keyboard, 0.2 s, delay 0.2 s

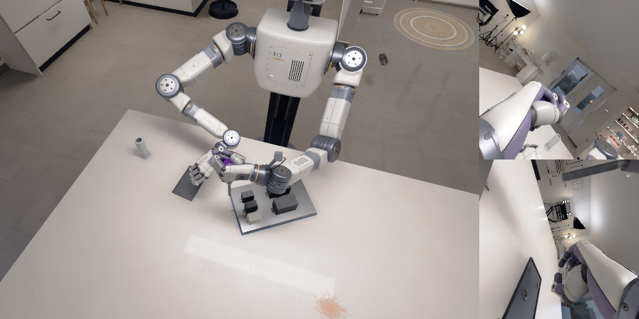R -166 945 542, -72 67 -14, -18 -39 -90, 4, tips 17 33 106, 18 61 108, 6 44 74, -10 40 66, -22 39 60. L -66 692 500, -68 -5 73, 71 21 68, 0, tips 37 -65 102, 20 -36 71, 5 -34 72, -9 -29 69, -22 -29 69. Base. Camera 1784, 2 83 56, 100 -2 0

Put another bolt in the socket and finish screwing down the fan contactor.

R> a15 f9 w1 k2 e9 l8 x1
